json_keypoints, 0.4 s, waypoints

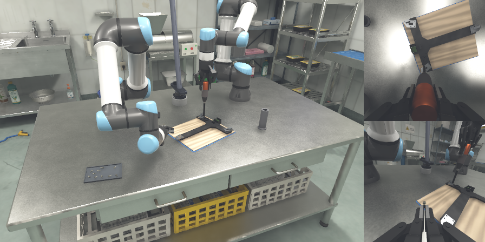R 431 -238 88, -84 46 -30, 44 89 12, 2. L 266 52 206, 1 0 -100, 0 -100 0, 35. Camera 1451 -522 700, -82 31 -48, 35 94 0
{"right": {"points": [531.3, -292.6, 124.3, 426.1, -247.2, 87.1, 435.7, -228.0, 89.8]}, "left": {"points": [265.0, 52.3, 325.8, 265.8, 24.8, 205.8, 265.8, 80.0, 205.8]}}

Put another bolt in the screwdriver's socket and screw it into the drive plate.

{"right": {"points": [521.8, -278.4, 112.4, 415.4, -228.4, 86.6, 425.4, -211.0, 86.6]}, "left": {"points": [265.2, 52.5, 322.7, 265.7, 42.4, 202.7, 265.7, 62.7, 202.7]}}
